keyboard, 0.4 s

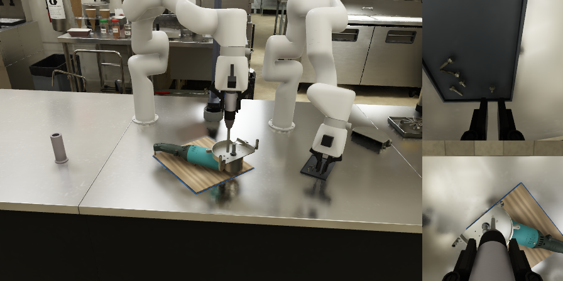R 71 390 952, 0 98 -19, -100 1 5, 38. L 417 629 973, -17 95 -25, 83 0 -56, 11. Camera 674, 1 48 88, 100 -3 0

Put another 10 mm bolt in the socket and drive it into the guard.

R> x38 L> f8 q1
